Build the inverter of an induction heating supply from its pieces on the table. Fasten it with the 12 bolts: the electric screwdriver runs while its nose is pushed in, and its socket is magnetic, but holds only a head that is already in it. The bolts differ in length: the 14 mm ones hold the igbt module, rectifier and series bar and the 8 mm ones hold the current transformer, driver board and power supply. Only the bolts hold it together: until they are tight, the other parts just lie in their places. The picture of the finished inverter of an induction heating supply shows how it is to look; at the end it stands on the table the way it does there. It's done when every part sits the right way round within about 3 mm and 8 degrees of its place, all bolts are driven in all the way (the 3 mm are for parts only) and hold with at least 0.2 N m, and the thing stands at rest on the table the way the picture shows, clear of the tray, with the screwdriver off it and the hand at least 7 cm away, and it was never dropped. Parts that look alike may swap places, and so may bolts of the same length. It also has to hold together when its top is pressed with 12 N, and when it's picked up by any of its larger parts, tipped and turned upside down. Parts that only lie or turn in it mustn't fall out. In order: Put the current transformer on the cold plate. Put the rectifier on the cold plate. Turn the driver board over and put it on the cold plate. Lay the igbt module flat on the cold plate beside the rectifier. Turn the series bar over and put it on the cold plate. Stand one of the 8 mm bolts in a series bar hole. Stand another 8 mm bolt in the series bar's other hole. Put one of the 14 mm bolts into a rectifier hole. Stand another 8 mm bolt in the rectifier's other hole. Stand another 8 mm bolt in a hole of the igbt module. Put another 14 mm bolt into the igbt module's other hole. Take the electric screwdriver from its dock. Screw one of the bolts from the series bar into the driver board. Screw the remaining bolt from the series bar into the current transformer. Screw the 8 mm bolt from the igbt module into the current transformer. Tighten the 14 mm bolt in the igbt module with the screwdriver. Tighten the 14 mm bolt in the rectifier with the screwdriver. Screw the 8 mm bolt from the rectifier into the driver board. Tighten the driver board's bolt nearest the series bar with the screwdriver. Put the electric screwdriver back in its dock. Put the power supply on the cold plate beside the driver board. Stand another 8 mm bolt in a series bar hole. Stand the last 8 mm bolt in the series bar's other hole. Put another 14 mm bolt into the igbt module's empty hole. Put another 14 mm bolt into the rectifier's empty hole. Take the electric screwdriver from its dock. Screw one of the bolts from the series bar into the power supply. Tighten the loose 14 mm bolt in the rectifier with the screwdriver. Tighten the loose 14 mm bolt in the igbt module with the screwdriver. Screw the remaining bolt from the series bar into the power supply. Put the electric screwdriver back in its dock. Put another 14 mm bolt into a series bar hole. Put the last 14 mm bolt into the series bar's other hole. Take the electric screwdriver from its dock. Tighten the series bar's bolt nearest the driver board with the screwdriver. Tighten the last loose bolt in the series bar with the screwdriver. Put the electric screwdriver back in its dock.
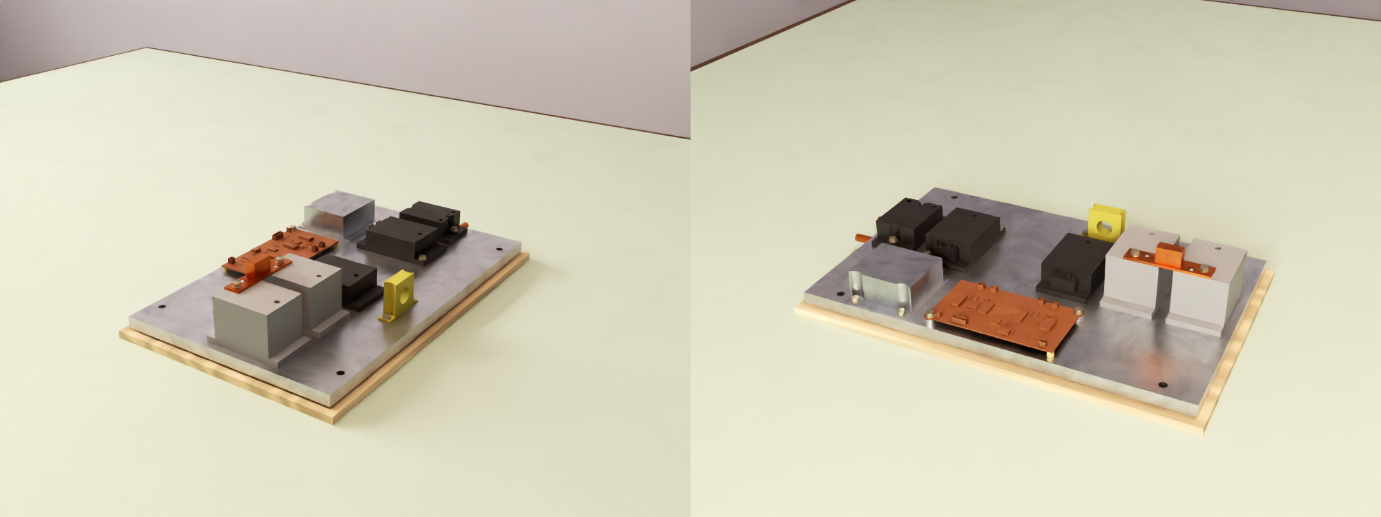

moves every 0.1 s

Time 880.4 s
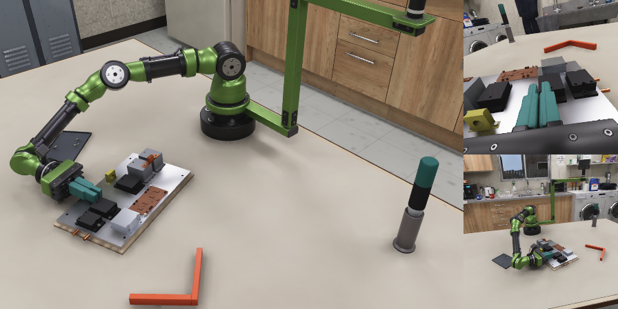C536 R421676454589514456455499411006e423631522

hold
hold
hold
hold
hold
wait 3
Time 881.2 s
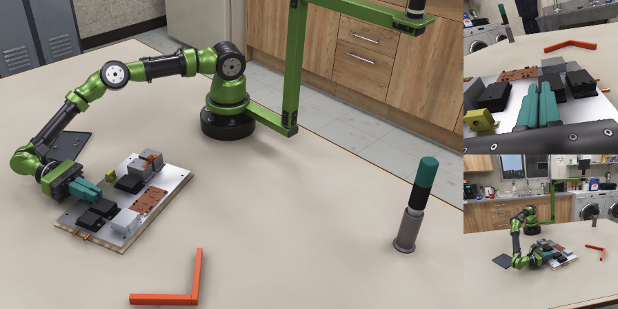C536 R421676454589514456455499411006e423631522

hold
hold
hold
hold
hold
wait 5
